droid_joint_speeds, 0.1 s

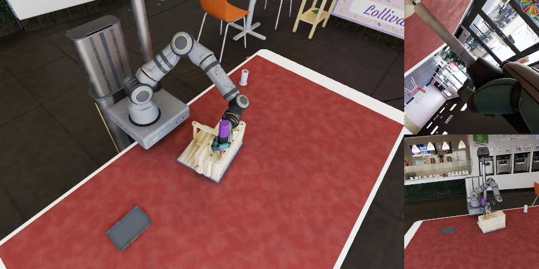R joints -72 49 -59 100 -47 69 30, 468 -13 264, -35 -93 -8, 94 -34 -6, 0, tips 31 55 86, 16 29 61, 5 28 60. Torso joints 515. Base. Camera 761 -390 946, -40 46 -79, 74 67 1

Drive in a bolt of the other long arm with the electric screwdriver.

[0.01, 0.02, 0.01, 0.01, 0.01, -0.02, 0.02, 1.00, 0.000, 0.000, 0.000, 0.000, 0.000, 0.000, 0.000, 0.000, 0.000, 0.000, 0.000, 0.000, 0.00]
